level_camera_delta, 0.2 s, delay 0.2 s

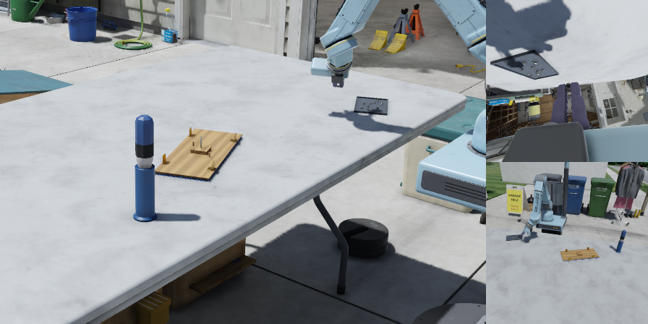R 299 593 2126, 15 76 63, -97 0 23, 6. Base. Camera 680, 1 37 93, 100 -4 0

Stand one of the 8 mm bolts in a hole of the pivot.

R439497435479517507494
